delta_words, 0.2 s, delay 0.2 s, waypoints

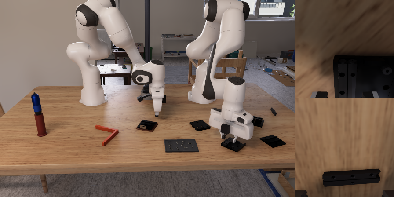R 47 589 1270, 0 100 10, -3 -10 99, 80. L 370 600 968, 0 100 -1, 70 -1 -71, 36. Camera 631, 0 38 92, 100 0 0

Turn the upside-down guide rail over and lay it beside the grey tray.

R right 1 away 1 tipaway 0 L down 6 ccw 1
